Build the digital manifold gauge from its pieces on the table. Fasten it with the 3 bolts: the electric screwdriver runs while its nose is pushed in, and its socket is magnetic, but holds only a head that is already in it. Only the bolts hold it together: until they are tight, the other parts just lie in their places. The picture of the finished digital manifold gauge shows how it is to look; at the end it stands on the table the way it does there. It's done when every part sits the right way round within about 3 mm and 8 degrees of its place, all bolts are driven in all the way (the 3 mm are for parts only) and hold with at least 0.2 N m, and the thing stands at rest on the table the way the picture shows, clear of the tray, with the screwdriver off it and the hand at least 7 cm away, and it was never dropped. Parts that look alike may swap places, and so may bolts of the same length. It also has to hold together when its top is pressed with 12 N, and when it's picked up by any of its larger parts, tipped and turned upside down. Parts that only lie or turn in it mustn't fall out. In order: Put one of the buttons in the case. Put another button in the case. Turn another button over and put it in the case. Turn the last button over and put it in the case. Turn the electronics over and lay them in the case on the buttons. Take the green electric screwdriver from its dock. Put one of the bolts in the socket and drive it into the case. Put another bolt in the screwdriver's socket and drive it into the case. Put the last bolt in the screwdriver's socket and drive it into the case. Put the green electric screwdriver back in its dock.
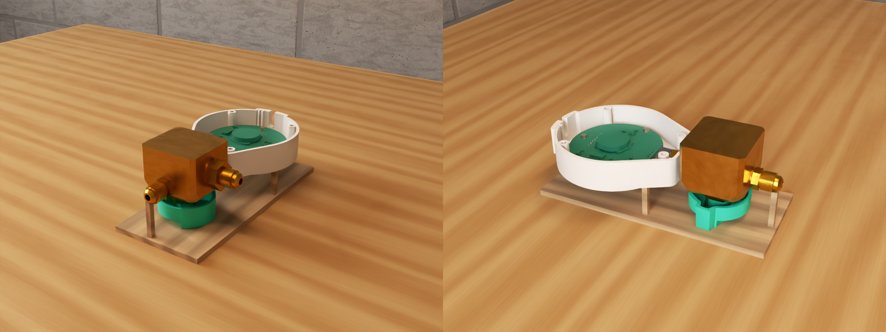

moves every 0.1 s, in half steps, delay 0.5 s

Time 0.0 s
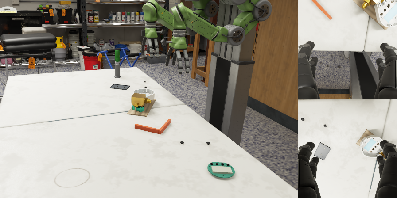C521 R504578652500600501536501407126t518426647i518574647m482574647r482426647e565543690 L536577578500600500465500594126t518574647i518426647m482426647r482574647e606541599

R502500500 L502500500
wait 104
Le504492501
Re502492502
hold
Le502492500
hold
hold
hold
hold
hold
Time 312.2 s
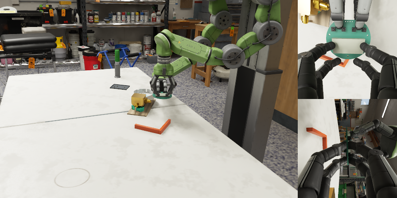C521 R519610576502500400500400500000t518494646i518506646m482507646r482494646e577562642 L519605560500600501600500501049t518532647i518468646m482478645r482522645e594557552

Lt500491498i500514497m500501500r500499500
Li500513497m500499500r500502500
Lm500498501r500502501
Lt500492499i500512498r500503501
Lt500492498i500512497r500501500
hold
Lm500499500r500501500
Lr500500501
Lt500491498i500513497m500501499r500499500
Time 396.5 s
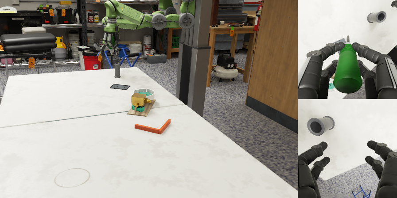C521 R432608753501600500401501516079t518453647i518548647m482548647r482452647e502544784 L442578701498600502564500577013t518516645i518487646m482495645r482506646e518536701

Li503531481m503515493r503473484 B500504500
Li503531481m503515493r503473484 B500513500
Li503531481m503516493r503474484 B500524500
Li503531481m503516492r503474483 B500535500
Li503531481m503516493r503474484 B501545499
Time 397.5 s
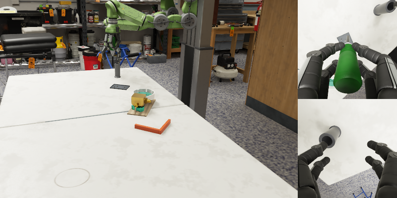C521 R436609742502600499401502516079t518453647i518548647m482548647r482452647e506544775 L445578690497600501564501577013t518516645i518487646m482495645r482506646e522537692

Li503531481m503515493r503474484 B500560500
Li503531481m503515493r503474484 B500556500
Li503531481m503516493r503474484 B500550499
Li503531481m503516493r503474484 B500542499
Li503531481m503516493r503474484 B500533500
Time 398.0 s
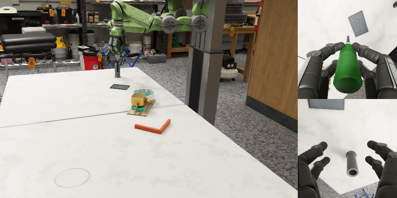C521 R448609713501600500401501517079t518453647i518548647m482548647r482452647e517544747 L457578660497600501565501576013t518516645i518487646m482495645r482506646e532537663

Li503531481m503516493r503474484 B501522500
Li503531481m503516492r503474484 B501511500
Li503531481m503516492r503474484
Li503531481m503516492r503474484
Li503531481m503515493r503474484
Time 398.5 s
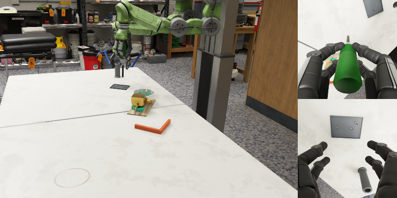C521 R457608687501600500401501517079t518453647i518548647m482548647r482452647e527544721 L466578634497600502565501576013t518516645i518487646m482495645r482506646e542537637

Li503531481m503515493r503474484
R505496497500500502500 Li503531481m503515493r503474484
Li503531481m503515493r503474484
Li503531481m503515493r503474484
Li503531481m503515492r503474484
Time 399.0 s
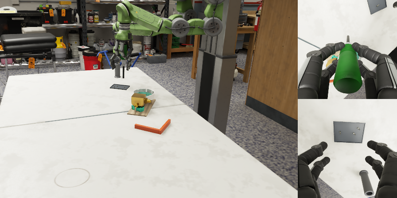C521 R458609684501600500401501517079t518453647i518548647m482548647r482452647e529544715 L467578631497600501565501576013t518516645i518487646m482495645r482506646e544537631

R502500502 Li503531481m503515492r503474484
R502500502 Li503531481m503515493r503474484
R502498500 Li503531481m503515493r503474484
Li503531481m503515493r503474484
R504506499 Li503531481m503516493r503474484
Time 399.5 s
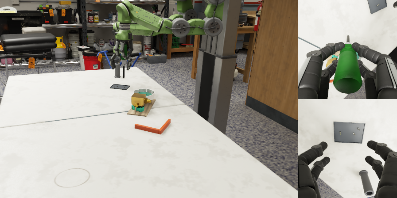C521 R458608683501600500401501517079t518453647i518548647m482548647r482452647e529544715 L467578631497600501565501576013t518516645i518487646m482495645r482506646e544537631

R504520501 Li503531481m503516493r503474484
R502528500 Li503531481m503516493r503474484
R502528500500498500500 Li503531481m503516492r503474484
R502518500 Li503531481m503516492r503474484
Li503531481m503516492r503474484
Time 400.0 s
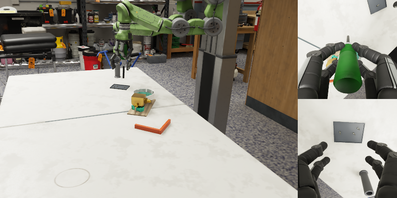C521 R458608684501600500401501517079t518453647i518548647m482548647r482452647e529544715 L467578631497600501565501576013t518516645i518487646m482495645r482506646e544537631

Li503531481m503515492r503474484
Li503531481m503515492r503474484
Li503531481m503515492r503474484
Li503531481m503515493r503474484
Li503531481m503515493r503474484
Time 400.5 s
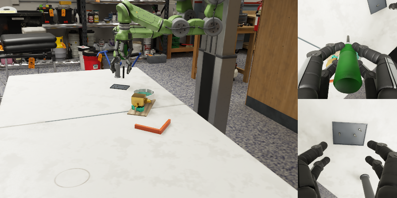C521 R458615684501600500401501516079t518453647i518548647m482548647r482452647e529546715 L467578631497600501565501576013t518516645i518487646m482495645r482506646e544537631

Li503531481m503515493r503474484
Li503531481m503516493r503474484
Li503531481m503516493r503474484
Li503531481m503516492r503474484
Li503531481m503516492r503474484
Li503531481m503516492r503474484
Li503531481m503515492r503474484
Li503531481m503515492r503474484
Li503531481m503515492r503474484
Li503531481m503515493r503474485
Li503531481m503515493r503474485
Li503531481m503515493r503474485
Li503531481m503516493r503474484
Li503531481m503516493r503474484
Lt499482491i503531481m503516492r503474484
Li503531481m503515492r503474484
Li503531481m503515492r503474484
Li503531481m503515493r503474484
Li503531481m503516493r503474484
Li503531481m503516492r503474484
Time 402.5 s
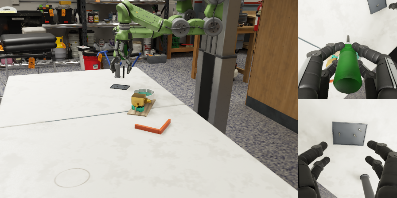C521 R458615684501600500401501516079t518453647i518548647m482548647r482452647e529547715 L467578631497600501565501576013t518516645i518487646m482495645r482506646e544537631

Li503531481m503516492r503474484
Li503531481m503516492r503474484
Li503531481m503516492r503474484
Li503531481m503516492r503474484
Li503531481m503516492r503474484
Li503531481m503516492r503474484
Li503531481m503516492r503474484
Li503531481m503516492r503474484
Li503531481m503516492r503474484
Li503531481m503516492r503474484
Li503531481m503516492r503474484
Lt499483492i503531481m503516492r503474484
Li503531481m503516492r503474484
Li503531481m503516492r503474484
Li503531481m503516492r503474484
Li503531481m503516492r503474484
Li503531481m503516492r503474484
Li503531481m503516492r503474484
Li503531481m503516492r503474484
Li503531481m503516492r503474484
Li503531481m503516492r503474484
Li503531481m503516492r503474484
Li503531481m503516492r503474484
Li503531481m503516492r503474484
Li503531481m503516492r503474484
Li503531480m503516492r503474484
Li503531480m503516492r503474484
Li503531481m503516492r503474484
Li503531481m503516492r503474484
Li503531481m503516492r503474484
Li503531481m503516492r503474484
Li503531481m503516492r503474484
Li503531481m503516492r503474484
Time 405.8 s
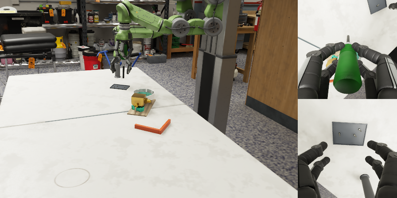C521 R458615684501600500401501516079t518453647i518548647m482548647r482452647e529547715 L467578631497600501565501576013t518515645i518487645m482495645r482506646e544537631

Li503531481m503516492r503474484
Li503531481m503516492r503474484
Li503531481m503516492r503474484
Li503531481m503516492r503474484
Li503531481m503516492r503474484
Li503531481m503516492r503474484
Li503531481m503516492r503474484
Li503531481m503516492r503474484
Li503531481m503516492r503474484
Li503531481m503516492r503474484
Li503531481m503516492r503474484
Li503531481m503516492r503474484
Li503531481m503516492r503474484
Li503531481m503516492r503474484
Li503531481m503516492r503474484
Li503531481m503516492r503474484
Li503531481m503516492r503474484
Li503531481m503516492r503474484
Li503531481m503516492r503474484
Li503531481m503516492r503474484
Li503531481m503516492r503474484
Li503531481m503516492r503474484
Li503531481m503516492r503474484
Li503531481m503516492r503474484
Li503531481m503516492r503474484
Li503531481m503516492r503474484
Li503531481m503516492r503474484
Li503531481m503516492r503474484
Li503531481m503516492r503474484
Li503531481m503516492r503474484
Li503531481m503516492r503474484
Li503531481m503516492r503474484
Li503531481m503516492r503474484
Li503531481m503516492r503474484
Li503531481m503516492r503474484
Li503531481m503516492r503474484
Li503531481m503516492r503474484
Li503531481m503516492r503474484
Li503531481m503516492r503474484
Li503531481m503516492r503474484
Li503531481m503516492r503474484
Li503531481m503516492r503474484
Li503531481m503516492r503474484
Li503531481m503516492r503474484
Li503531481m503516492r503474484
Li503531481m503516492r503474484
Li503531481m503516492r503474484
Li503531481m503516492r503474484
Li503531481m503516492r503474484
Li503531481m503516492r503474484
Li503531481m503516492r503474484
Li503531481m503516492r503474484
Li503531481m503516492r503474484
Li503531481m503516492r503474484
Li503531481m503516492r503474484
Li503531481m503516492r503474484
Li503531481m503516492r503474484
Li503531481m503516492r503474484
Li503531481m503516492r503474484
Li503531481m503516492r503474484
Li503531481m503516492r503474484
Li503531481m503516492r503474484
Rt500498500i500502500m500502500r500498500 Li503531481m503516492r503474484
Rt500491501i500509501m500509501r500491501 Li503531481m503516492r503474484
Rt500482501i500518501m500518501r500482501 Li503531481m503516492r503474484
Rt500479500i500522500m500522500r500478500 Li503531481m503516492r503474484
Rt500484499i500517499m500518499r500482499 Li503531481m503516492r503474484
Rt500491499 Li503531481m503516492r503474484
Rt500496499 Li503531481m503516492r503474484
Li503531481m503516492r503474484
Li503531481m503516492r503474484
Li503531481m503516492r503474484
Rt500501500m500499500r500501500 Li503531481m503516492r503474484
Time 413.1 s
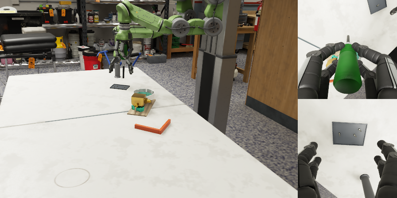C521 R458615684501600500401501516125t518430647i518571647m482571647r482429647e529547715 L467578631497600501565501576013t518515645i518487645m482495645r482506646e544537631

R504504501t500506500i500495500m500494500r500506500 Li503531481m503516492r503474484
R506512499502498500500 Li503531481m503516492r503474484
R508518499t500510500i500490500m500491500r500509500 Li503531481m503516492r503474484
R508520501502498500500t500509500i500492500m500492500r500508500 Li503531481m503516492r503474484
R508522501502498500500t500502501i500496501m500495501r500505501 Li503531481m503516492r503474484
R508524499502498500500t500500501i500497501m500496501r500504501 Li503531481m503516492r503474484
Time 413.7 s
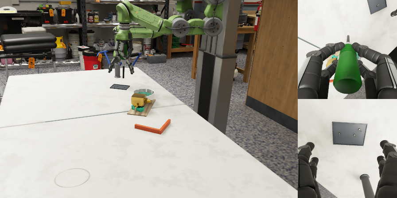C521 R458615684501600500401501516126t518426646i518574647m482574647r482426647e529547715 L467578631497600501565501576013t518515645i518487645m482495645r482506646e544537631

R510526500504496501500t500500501i500497501m500497501r500503501 Li503531481m503516492r503474484
R510528500504494501500t500502500 Li503531481m503516492r503474484
R512532502504494499500t500502500i500497500m500498500r500502500 Li503531481m503516492r503474484
R512534502504494499500t500502500m500497500r500502500 Li503531481m503516492r503474484
R512534502504496501500t500502500i500498500r500502500 Li503531481m503516492r503474484
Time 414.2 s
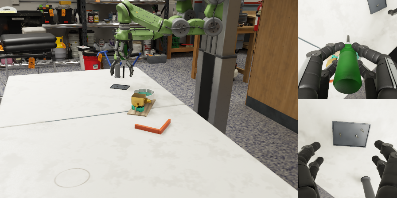C521 R460620684501600501401501514108t518438647i518563647m482562647r482438647e530548715 L467578631497600501565501576013t518515645i518487645m482495645r482506646e544537631

R510528500504496501500t500502500i500498500m500498500r500502500 Li503531481m503516492r503474484
R508522499t500502500i500498500m500498500r500503500 Li503531481m503516492r503474484
R508520501502498500500t500502500i500497500m500498500 Li503531481m503516492r503474484
R508520501502498500500t500502500m500497500r500503500 Li503531481m503516492r503474484
R508520499502498500500t500502500i500497500 Li503531481m503516491r503474484
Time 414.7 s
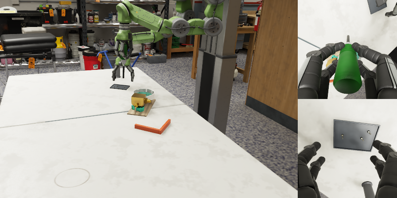C521 R462628684502600505400501510104t518439648i518559648m482559648r482441648e530551714 L467578631497600501565501576013t518515645i518487645m482495645r482506646e544537631

R506514499t500502499m500497499r500502499 Li503531481m503516491r503474484
R504504501t500503499i500497499r500502499 Li503531481m503516492r503474484
Ri500497499m500497499r500503499 Li503531481m503516492r503474484
Rt500503500i500496500m500497500r500503500 Li503531481m503516492r503474484
Rt500504500i500496500m500496500r500504500 Li503531481m503516492r503474484
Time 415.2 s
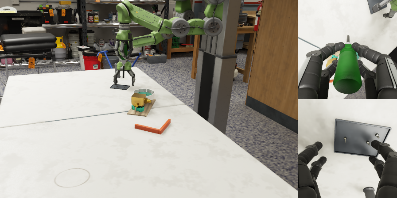C521 R464635684502600508400501507097t518442648i518556648m482556648r482444648e530553714 L467578631497600501565501576013t518515645i518487645m482495645r482506646e544537631

Rt500504500i500496500m500496500r500504500 Li503531481m503516492r503474484
Rt500504500m500496500r500504500 Li503531481m503516492r503474484
Rt500504500i500497500m500496500r500504500 Li503531481m503516492r503474484
Rt500504500i500496500m500496500r500504500 Li503531481m503516492r503474484
Rt500503500m500496500r500504500 Li503531481m503516492r503474484
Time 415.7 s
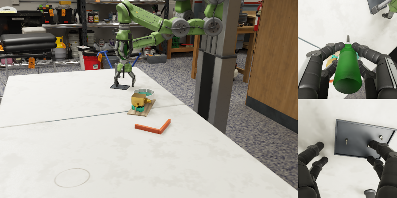C521 R464637684502600508400501507089t518446647i518551647m482551647r482448647e530554714 L467578631497600501565501576013t518515645i518487645m482495645r482506646e544537631

Rt500503500i500496500m500496500r500504500 Li503531481m503516492r503474484
Rt500503500i500496500m500496500r500504500 Li503531481m503516492r503474484
Rt500504499i500496499m500496499r500504499 Li503531481m503516492r503474484
Rt500504499i500496499m500496499r500504499 Li503531481m503516492r503474484
Rt500504500i500496499m500497499r500504499 Li503531481m503516492r503474484
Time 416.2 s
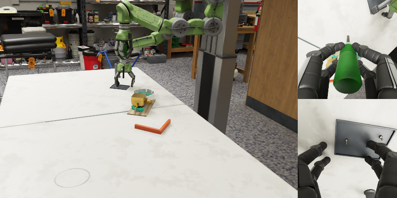C521 R464637684502600508400501507078t518452647i518546647m482546647r482454647e530554714 L467578631497600501565501576013t518515645i518487645m482495645r482506646e544537631

Rm500498499 Li503531481m503516492r503474484
Rt500502500m500498499 Li503531481m503516492r503474484
Li503531481m503516492r503474484
Li503531481m503516492r503474484
Li503531481m503516492r503474484
Ri500499499 Li503531481m503516492r503474484
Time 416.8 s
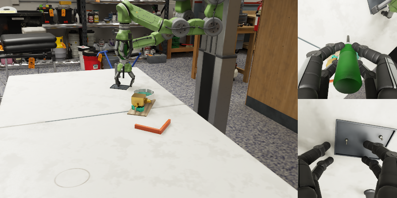C521 R464637684502600508400501507064t518459646i518539646m482539646r482461646e530554714 L467578631497600501565501576013t518515645i518487645m482495645r482506646e544537631

Rr500501499 Li503531481m503516492r503474484
Li503531481m503516492r503474484
Li503531481m503516492r503474483
Li503531481m503516492r503474483
Li503531481m503516492r503474484
Li503531481m503516492r503474484
Li503531481m503516492r503474484
Li503531481m503516492r503474484
Li503531481m503516492r503474484
Li503531481m503516492r503474484
Li503531481m503516492r503474484
Li503531481m503516492r503474484
Li503531481m503516492r503474484
Li503531481m503516492r503474484
Li503531481m503516492r503474484
Li503531481m503516492r503474484
R502504500 Li503531481m503516492r503474484
R502516502500502502500 Li503531481m503516492r503474484
R504522503 Li503531481m503516492r503474484
R506524503t500500499m500501500 Li503531481m503516492r503474484
R508528503 Li503531481m503516492r503474484
R508530503i500502501 Li503531481m503516492r503474484
Ri500502501m500502501r500500499 Li503531481m503516492r503474484
R509530504t500502500i500502501m500502501 Li503531481m503516492r503474484
